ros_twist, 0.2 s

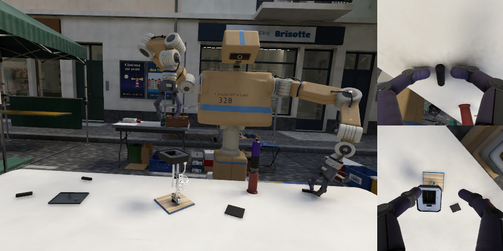R 349 -339 333, 1 0 -100, -64 77 0, 59, tips 0 -38 146, 0 37 146. L 317 327 5, -10 -40 -91, 97 -25 0, 28, tips 0 23 130, 0 -22 130. Base. Camera 1158 -224 409, -99 -3 -14, -4 100 4

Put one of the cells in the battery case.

right_twist: {linear: {x: 0.000, y: 0.000, z: 0.000}, angular: {x: 0.00, y: 0.00, z: 0.00}}
right_gripper: {position: 0.060}
right_thumb: {thumb_x: 0.000, thumb_y: 0.000, thumb_z: 0.000}
right_index: {index_x: 0.000, index_y: 0.000, index_z: 0.000}
left_twist: {linear: {x: 0.000, y: 0.000, z: -0.002}, angular: {x: 0.02, y: 0.01, z: 0.00}}
left_gripper: {position: 0.028}
left_thumb: {thumb_x: 0.000, thumb_y: 0.000, thumb_z: 0.000}
left_index: {index_x: 0.000, index_y: 0.000, index_z: 0.000}
cmd_vel: {linear: {x: 0.000, y: 0.000}, angular: {z: 0.00}}
